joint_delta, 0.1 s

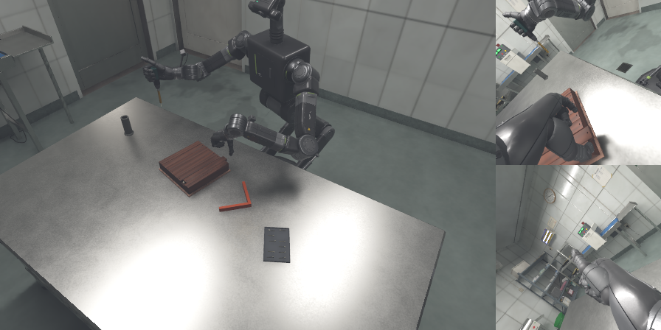R joints 46 39 -39 120 -26 -78 151, 600 -253 319, 96 27 4, 26 -96 6, 0, tips 66 94 79, 22 47 74, 5 40 71, -12 38 69, -29 44 72. L joints 47 41 -30 104 83 -89 -40, 451 178 95, 0 0 -100, -14 99 0, 44, tips 18 -9 124, 14 -92 125, 6 -44 74, -10 -40 66, -21 -39 59. Torso joints 230. Base. Camera 1043 1159 1059, -43 -59 -68, -81 59 1

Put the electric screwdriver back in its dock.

R501500500501503498497500t499501500i500500497m500503496r500501496l500501500 L500500500500500500500525t498519501i502486498m500500500r500500500l500500500 B500500500
